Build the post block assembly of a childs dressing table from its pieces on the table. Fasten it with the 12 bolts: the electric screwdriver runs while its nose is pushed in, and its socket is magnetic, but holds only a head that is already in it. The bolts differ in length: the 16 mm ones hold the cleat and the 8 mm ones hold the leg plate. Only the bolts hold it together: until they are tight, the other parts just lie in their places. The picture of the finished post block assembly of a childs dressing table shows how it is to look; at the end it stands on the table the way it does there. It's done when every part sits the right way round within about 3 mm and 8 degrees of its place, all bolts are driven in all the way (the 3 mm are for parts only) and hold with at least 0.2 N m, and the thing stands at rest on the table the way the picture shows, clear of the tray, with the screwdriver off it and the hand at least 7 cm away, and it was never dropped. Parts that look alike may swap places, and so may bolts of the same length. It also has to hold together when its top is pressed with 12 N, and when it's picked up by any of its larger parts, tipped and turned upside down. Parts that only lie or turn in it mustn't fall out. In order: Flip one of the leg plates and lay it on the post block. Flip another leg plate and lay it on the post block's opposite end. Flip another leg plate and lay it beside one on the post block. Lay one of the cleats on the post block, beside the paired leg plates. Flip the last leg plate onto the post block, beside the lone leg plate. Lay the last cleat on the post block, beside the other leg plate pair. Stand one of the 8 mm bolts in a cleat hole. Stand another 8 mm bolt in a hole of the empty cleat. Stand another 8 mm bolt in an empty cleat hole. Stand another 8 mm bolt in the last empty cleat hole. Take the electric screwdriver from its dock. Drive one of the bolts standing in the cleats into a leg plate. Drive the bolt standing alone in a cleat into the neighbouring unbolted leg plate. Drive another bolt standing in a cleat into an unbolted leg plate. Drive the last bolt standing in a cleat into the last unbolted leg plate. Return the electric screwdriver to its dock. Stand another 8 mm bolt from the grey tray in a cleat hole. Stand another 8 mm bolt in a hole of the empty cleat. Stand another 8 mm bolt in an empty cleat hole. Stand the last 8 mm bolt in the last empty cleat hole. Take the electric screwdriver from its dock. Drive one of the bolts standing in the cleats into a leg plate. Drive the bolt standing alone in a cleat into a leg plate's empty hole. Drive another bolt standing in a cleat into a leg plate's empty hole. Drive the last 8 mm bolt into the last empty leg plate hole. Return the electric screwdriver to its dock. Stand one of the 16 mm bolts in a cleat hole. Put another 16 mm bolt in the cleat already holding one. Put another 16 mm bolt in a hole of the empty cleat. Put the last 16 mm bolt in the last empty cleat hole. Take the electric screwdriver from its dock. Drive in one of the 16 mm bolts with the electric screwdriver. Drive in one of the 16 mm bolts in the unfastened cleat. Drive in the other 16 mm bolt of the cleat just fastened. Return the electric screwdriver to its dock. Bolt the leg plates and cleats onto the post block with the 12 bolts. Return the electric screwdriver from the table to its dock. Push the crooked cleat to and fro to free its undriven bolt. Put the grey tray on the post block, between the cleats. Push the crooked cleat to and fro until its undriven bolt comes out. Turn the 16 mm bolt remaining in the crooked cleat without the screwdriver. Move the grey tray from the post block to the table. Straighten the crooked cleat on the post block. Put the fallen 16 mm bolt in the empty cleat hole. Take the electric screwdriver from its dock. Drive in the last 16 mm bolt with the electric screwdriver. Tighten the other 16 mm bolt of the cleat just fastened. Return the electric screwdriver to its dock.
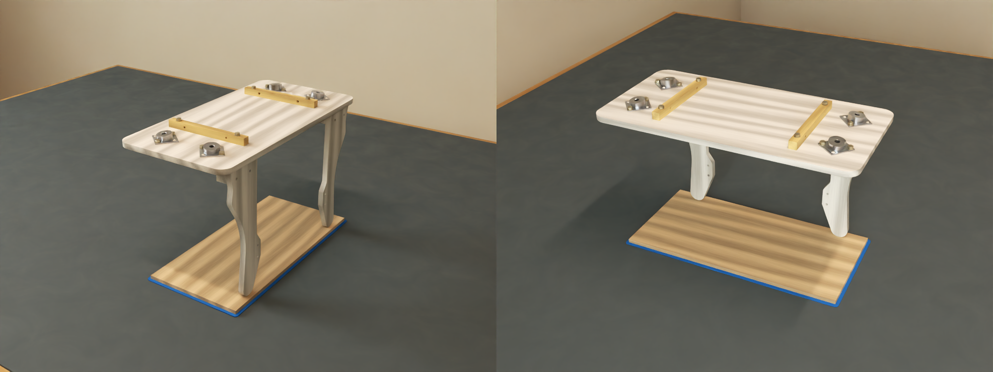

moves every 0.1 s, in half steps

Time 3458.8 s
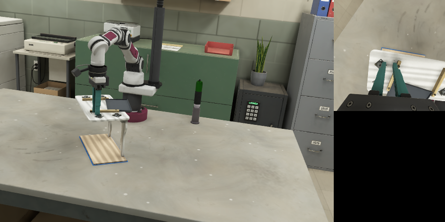C519 R442617577499600501452498588018

hold
hold
hold
hold
hold
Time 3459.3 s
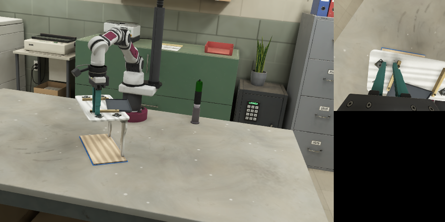C519 R442617577499600501452498588019

hold
hold
hold
hold
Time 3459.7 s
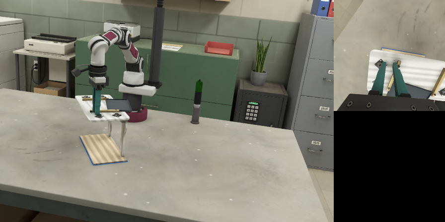C519 R442617577499600501452498588018

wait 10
R500502500
hold
hold
hold
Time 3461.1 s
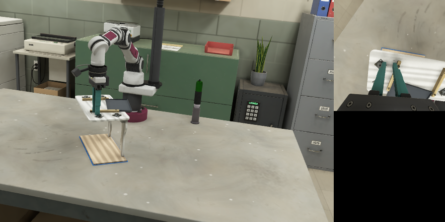C519 R442617577499600501452498588018

hold
hold
hold
hold
hold
hold
hold
R500502500
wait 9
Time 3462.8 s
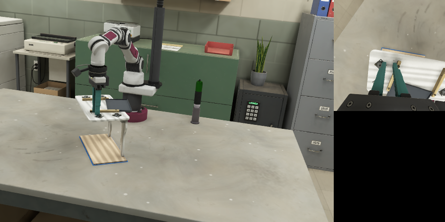C519 R442617577499600501452499588018

hold
hold
hold
hold
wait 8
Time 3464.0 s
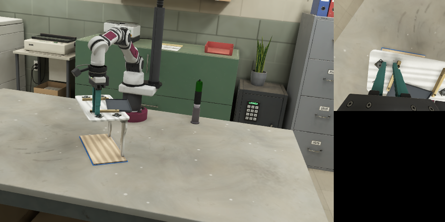C519 R442617577499600501452499588018

R500502500500498500491
hold
hold
hold
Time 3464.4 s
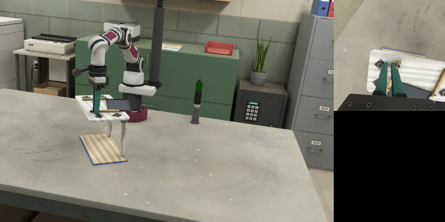C519 R442617577499600501452499588009

hold
R500496500
R500488500
R500480500
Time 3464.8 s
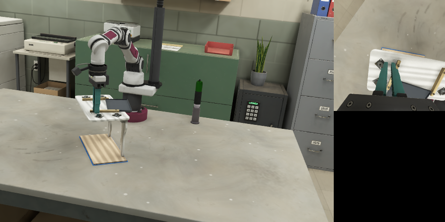C519 R442615577499600501452499588009

R500478500
R500484500500524500500
R498492501500558500500
R498498501500582500500
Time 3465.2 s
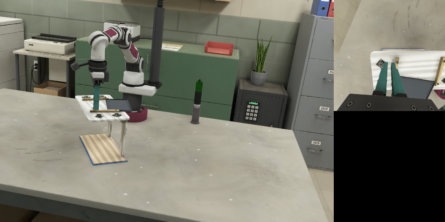C519 R442613577499600501477499597009

R500498500500590500500
R500500500500590500500
R500500500500590500500
R500500500500590500500
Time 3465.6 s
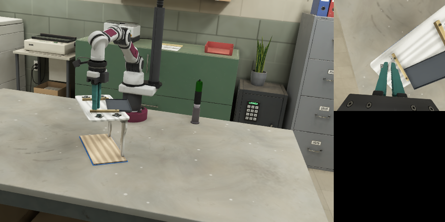C519 R442612577500600501541500591009

R500500500500590500500
R500500500500590500500
R500500500500590500500
R502500513500568500500
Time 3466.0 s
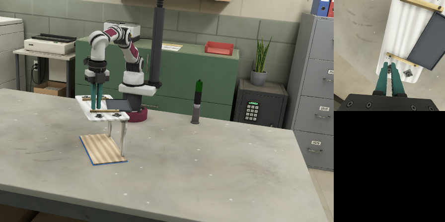C519 R442613577499600500588500548009

R506502538502532499500
R508500554
R510498560500500500540
R509496548500500500540
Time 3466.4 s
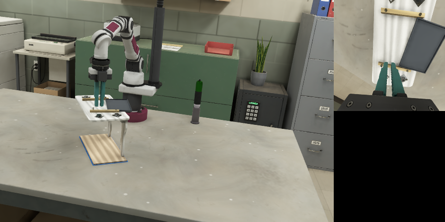C519 R443613587500600500591500541009

R505498524502500499540
R502498506503500500540
R500500500503500500540
R500500500500498500534
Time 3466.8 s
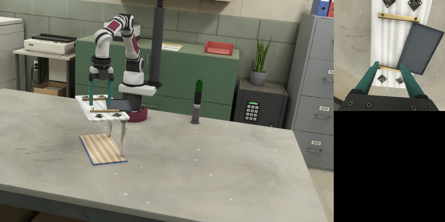C519 R444612590500600501591500541068

hold
R500500500500500500500
hold
R500506500
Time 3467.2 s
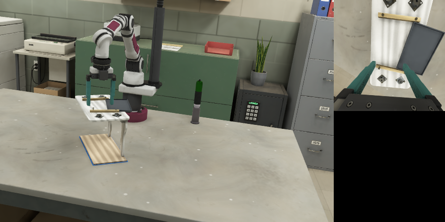C519 R444612590500600501591500541080

R500516500
R500520500
R502516499
R502510499
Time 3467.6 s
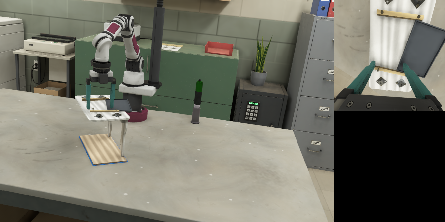C519 R444616590500600501591500541080

R500508500
R498506501
hold
hold
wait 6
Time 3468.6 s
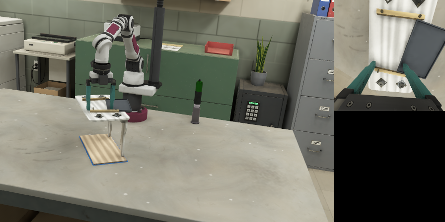C519 R444617590500600501591500541080

R498500497
R492500493
R494502492
R498502494
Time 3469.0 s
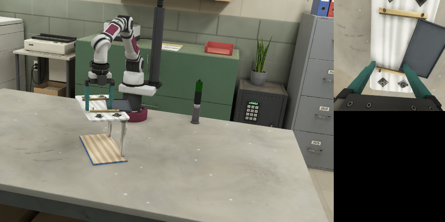C519 R443617589500600501591500541080

R502500493
R504498489
hold
hold
